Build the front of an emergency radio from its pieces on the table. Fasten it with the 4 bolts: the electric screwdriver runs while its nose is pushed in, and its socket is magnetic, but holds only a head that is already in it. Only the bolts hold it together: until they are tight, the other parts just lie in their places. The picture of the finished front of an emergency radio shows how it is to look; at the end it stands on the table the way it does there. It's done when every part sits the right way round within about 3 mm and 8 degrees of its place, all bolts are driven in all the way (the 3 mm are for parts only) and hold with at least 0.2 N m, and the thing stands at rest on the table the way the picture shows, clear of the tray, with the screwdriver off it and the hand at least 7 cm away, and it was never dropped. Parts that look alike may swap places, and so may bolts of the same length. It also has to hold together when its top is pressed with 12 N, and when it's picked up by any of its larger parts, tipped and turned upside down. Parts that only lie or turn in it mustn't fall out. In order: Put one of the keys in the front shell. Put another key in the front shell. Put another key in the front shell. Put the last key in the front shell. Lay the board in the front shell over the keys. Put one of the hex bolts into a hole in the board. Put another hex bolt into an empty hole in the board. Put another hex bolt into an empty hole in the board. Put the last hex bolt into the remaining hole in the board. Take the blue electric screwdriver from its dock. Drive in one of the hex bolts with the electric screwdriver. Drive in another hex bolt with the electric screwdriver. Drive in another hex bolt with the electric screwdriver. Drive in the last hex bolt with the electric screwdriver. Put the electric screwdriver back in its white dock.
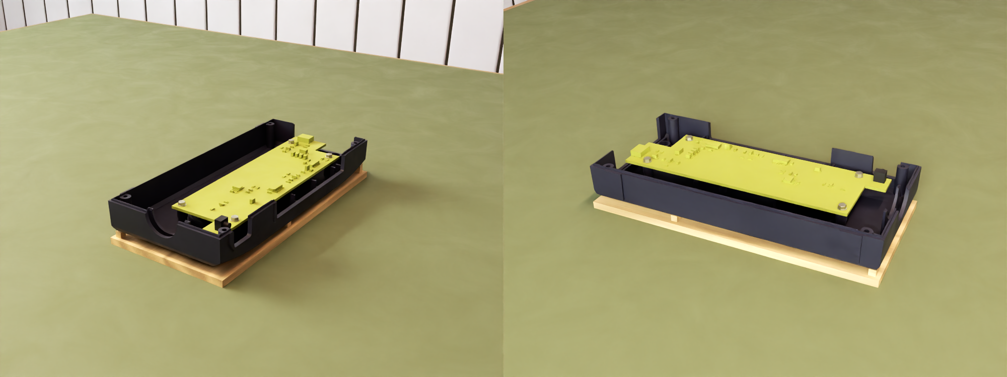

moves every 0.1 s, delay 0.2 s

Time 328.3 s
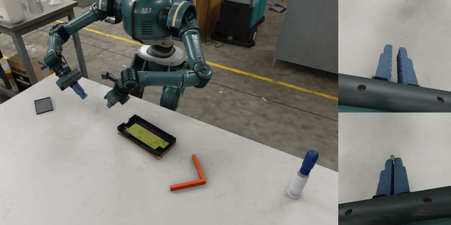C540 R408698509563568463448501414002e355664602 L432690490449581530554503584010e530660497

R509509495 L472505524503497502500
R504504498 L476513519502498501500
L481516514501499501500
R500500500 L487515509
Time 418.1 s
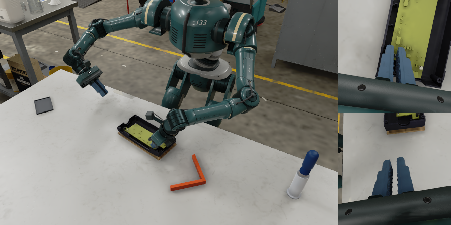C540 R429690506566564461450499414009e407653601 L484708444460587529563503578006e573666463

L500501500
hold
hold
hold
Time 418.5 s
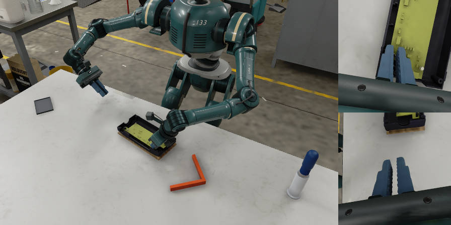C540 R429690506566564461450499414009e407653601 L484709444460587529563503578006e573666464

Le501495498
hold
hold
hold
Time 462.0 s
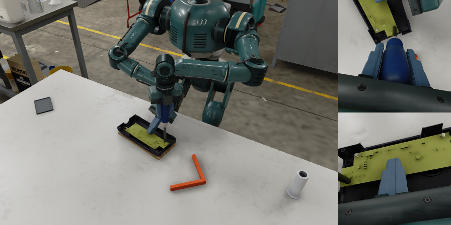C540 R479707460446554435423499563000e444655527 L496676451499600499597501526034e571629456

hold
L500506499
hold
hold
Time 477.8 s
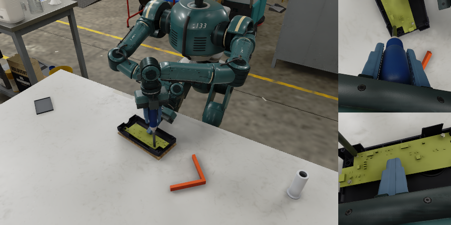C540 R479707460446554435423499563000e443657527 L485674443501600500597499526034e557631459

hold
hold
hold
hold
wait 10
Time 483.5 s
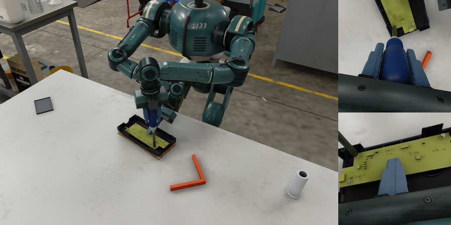C540 R479707460446554435423499563000e443657527 L485675443501600499597499526034e557631459

hold
hold
L500505499
L500505499
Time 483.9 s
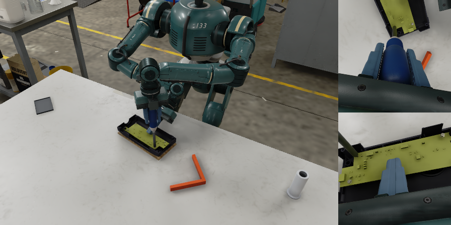C540 R479707460446554435423499563000e443657527 L485676443502600499597499526034e557632459

hold
L500505500
L500506500
hold
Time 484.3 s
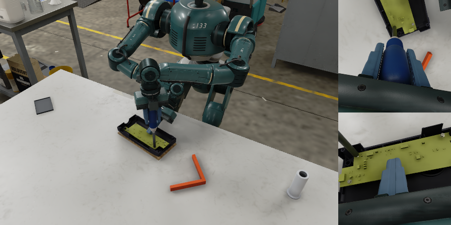C540 R479707460446554435423499563000e443657527 L485676443502600499597499526034e557632459

hold
hold
hold
L500506499
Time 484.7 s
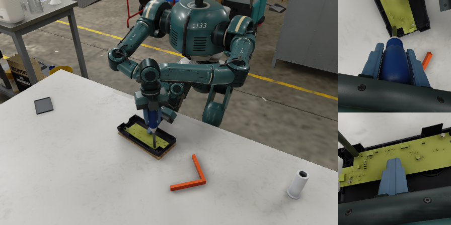C540 R479707460446554435423499563000e443657527 L485676443502600499597499526034e557632459

hold
hold
hold
hold
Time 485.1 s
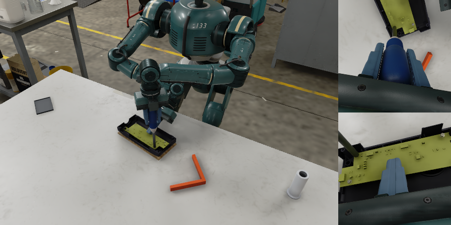C540 R479707460446554435423499563000e443657527 L485676443501600499597499526034e557632459

hold
hold
hold
hold
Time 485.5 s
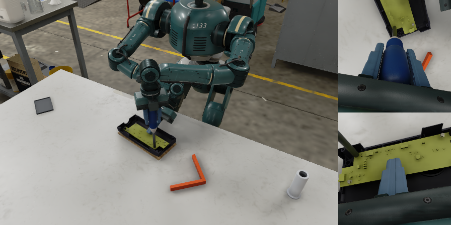C540 R479707460446554435423499563000e443657527 L485677443501600499597499526034e557632459

hold
hold
L500506500
hold
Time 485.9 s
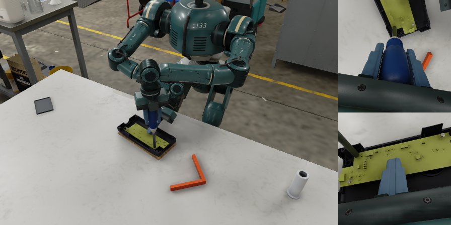C540 R479707460446554435423499563000e443657527 L485677443501600499597499526034e557632459

hold
hold
hold
L500506499
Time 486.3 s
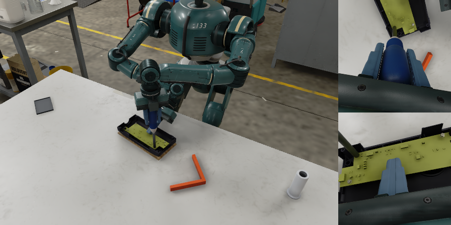C540 R479707460446554435423499563000e443657527 L485677443501600499597499526034e557632458

hold
hold
hold
hold
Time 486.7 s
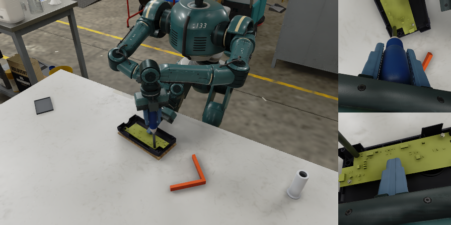C540 R479707460446554435423499563000e443657527 L485677443501600499597499526034e557632458

L500506500
hold
hold
L500506499
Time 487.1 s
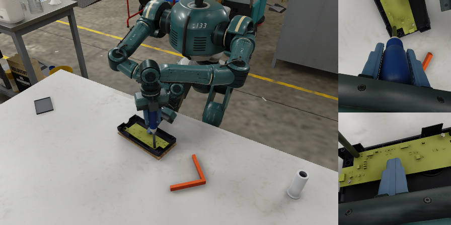C540 R479707460446554435423499563000e443657527 L485677443501600499597499526034e557632458

hold
hold
hold
hold
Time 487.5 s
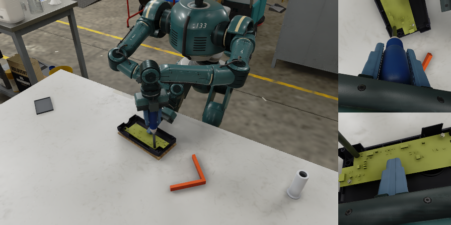C540 R479707460446554435423499563000e443657527 L485677443501600499596499526034e557633458

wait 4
L499501500
L500494500
L500488500
L500482500
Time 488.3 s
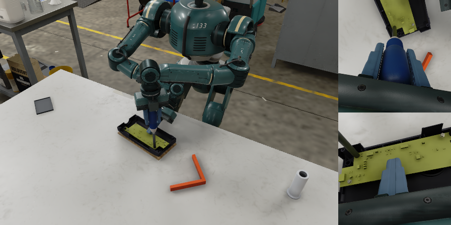C540 R479707460446554435423499563000e443657527 L485676443502600499596499526034e557632459

L499478502
L498480504500502500500
L493481510500505500500
L488484519500508500500e491484505
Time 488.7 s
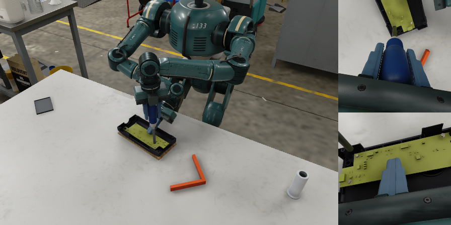C540 R479707460446554435423499563000e443657527 L485668444501600499597499525034e556628459

L482488529500512500500
L478493535500515500500
L475497539501517501500
L473499542501518501500
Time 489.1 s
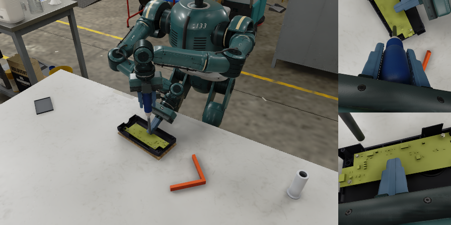C540 R479707460446554435423499563000e443657527 L478663455501600499600499509034e550623462

L474503540500517501500
L476508536500516501500
L482515528500513500500
L488521519501509500500
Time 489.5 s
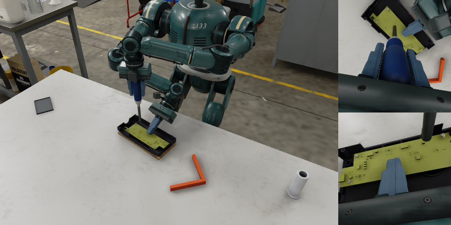C540 R479707460446554435423499563000e443657527 L467665472500600499599500483034e541624466

L494521510501505500500
L497517504
L499510500
L500504499
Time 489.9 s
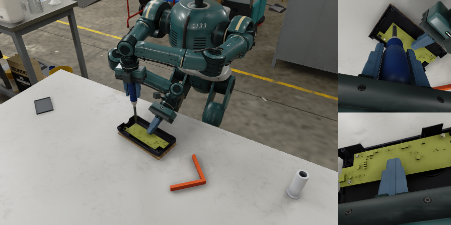C540 R479707460446554435423499563000e443657527 L464673478500600500597500474034e538628468

hold
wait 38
L499499500500500501500
hold
hold
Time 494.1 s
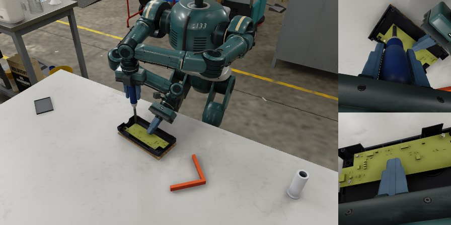C540 R479707460446554435423499563000e443657527 L464674478500600500597500475034e538629468

L500500500
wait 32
L500502500
L500504500
L500506500
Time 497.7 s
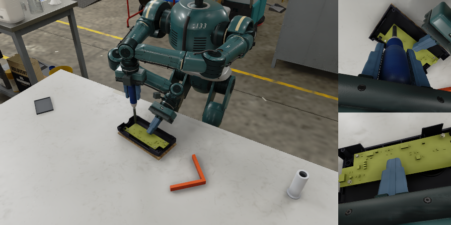C540 R479707460446554435423499563000e443657527 L464675478499600500597501475034e538629468

L499506500
hold
hold
L500505499
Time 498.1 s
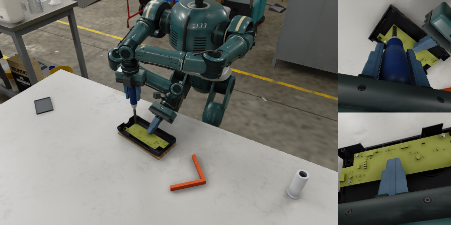C540 R479707460446554435423499563000e443657527 L464676478500600500597500475034e538629468

hold
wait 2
L499505500
hold
hold
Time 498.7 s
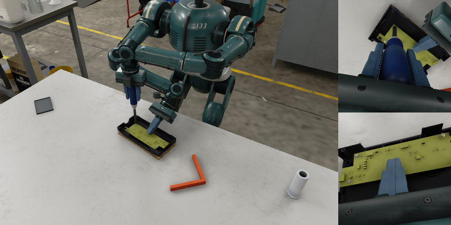C540 R479707460446554435423499563000e443657527 L464676478499600500597501475034e538629468

hold
hold
hold
L500505499
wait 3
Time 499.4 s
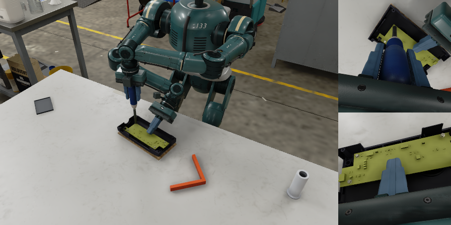C540 R479707460446554435423499563000e443657527 L464676478499600500597501475034e538629467

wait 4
Le501496500
hold
L499504500
L500499500
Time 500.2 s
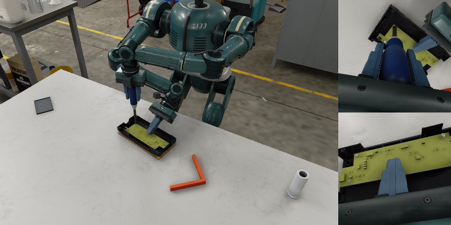C540 R479707460446554435423499563000e443658527 L464676478499600500597501475034e538628468

L500496500500501500500
L500496499500504500500
L500496499500508500500
L499497500500516500500
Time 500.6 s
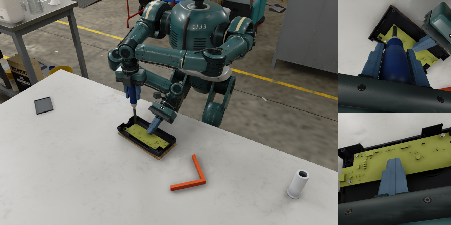C540 R479707460446554435423499563000e443658527 L464675478499600500596500474034e538627468

L499498500500522500500
L499499500500526500500
L499500500500525500500
L500500500500519500500
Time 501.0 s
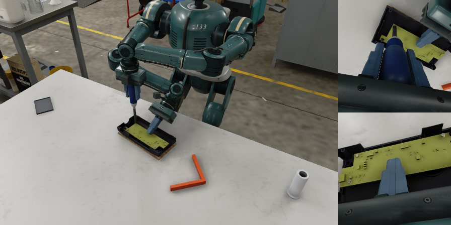C540 R479707460446554435423499563000e443657527 L464674478499600500587500450034e538627468

L500499500500512500500
L500499500500506500500
hold
hold
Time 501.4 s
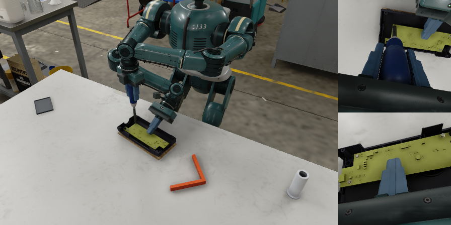C540 R479707460446554435423499563000e443657527 L464674478499600500571500430034e538627468

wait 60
L500500499
hold
hold
hold
hold
hold
hold
hold
hold
hold
hold
hold
hold
hold
hold
hold
hold
hold
hold
hold
hold
hold
hold
hold
hold
hold
hold
hold
hold
hold
hold
hold
hold
hold
hold
hold
hold
hold
hold
hold
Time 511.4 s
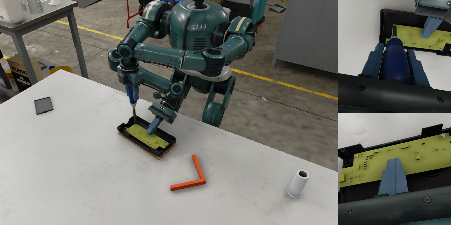C540 R479707460446554435423499563000e443658527 L464674478499600500571500430034e538627468

hold
hold
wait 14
L500501499
L500503500
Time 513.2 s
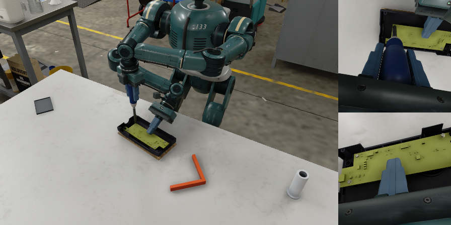C540 R479707460446554435423499563000e443658527 L464674478499600500571500430034e538627468

L500505500
L500506500
L500507499
hold
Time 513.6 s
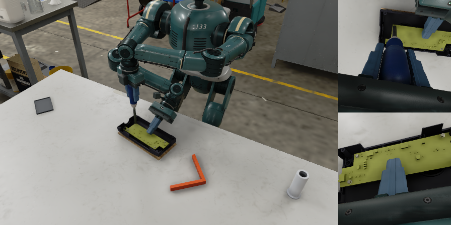C540 R479707460446554435423499563000e443657527 L464675478500600500571500430034e538628468

hold
L499504499
L499505499
hold
hold
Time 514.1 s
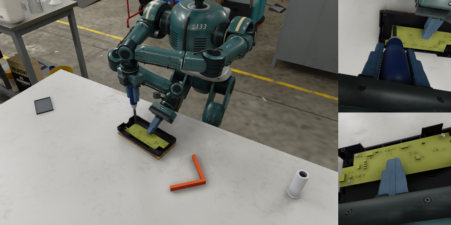C540 R479707460446554435423499563000e443658527 L464676478500600500571500429034e538628468

L499505499
hold
hold
L499505499
hold
hold
hold
hold
L499506499
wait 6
L499504499
L500500499
L500496499
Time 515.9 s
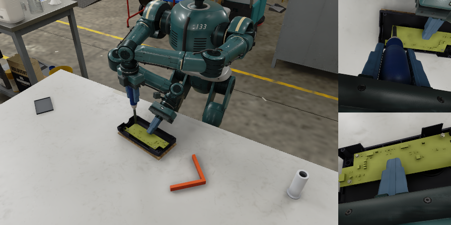C540 R479707460446554435423499563000e443658527 L464676478500600500571500429034e537629468

L499496499500503500500
L499496499500507500500
L499496500499514501500
L500495500499522501500
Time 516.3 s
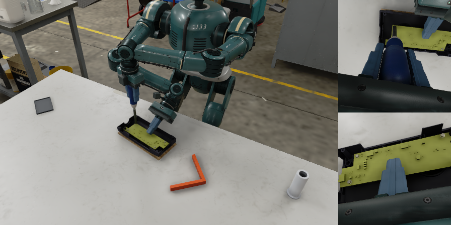C540 R479707460446554435423499563000e443658527 L464675478500600501568500426034e537628468

L500497500499525500500
L500500500500525500500
L500500500500521500500
L500499500500514500500
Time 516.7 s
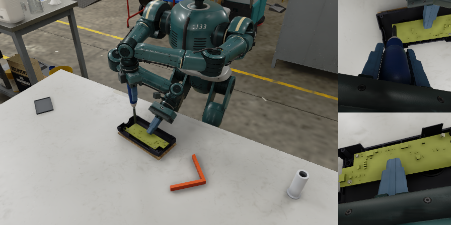C540 R479707460446554435423499563000e443657527 L464674478499600500539500408034e537627468

L500499500500507500500
hold
hold
hold
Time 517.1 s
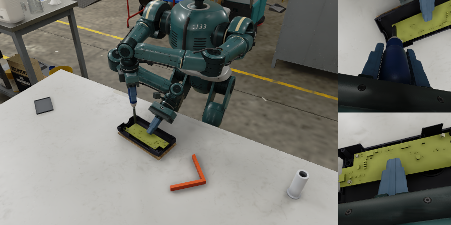C540 R479707460446554435423499563000e443657527 L464674478499600500526500404034e538628468

hold
hold
hold
hold
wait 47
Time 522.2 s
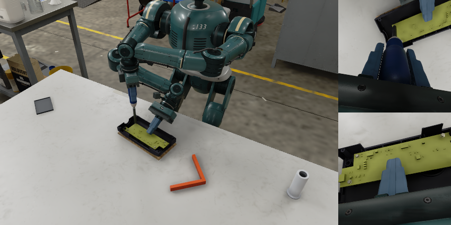C540 R479707460446554435423499563000e443658527 L464674478499600500526500404034e538628468

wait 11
L500501500
L500503500
L500505500
L500505500
L500506500
L500506499
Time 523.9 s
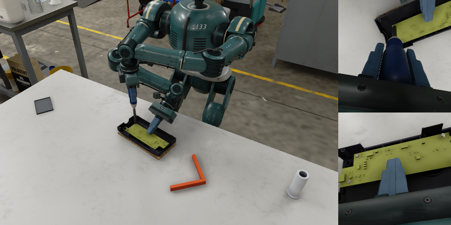C540 R479707460446554435423499563000e443657527 L464675478499600500526500404034e538628468

hold
hold
hold
L499505499
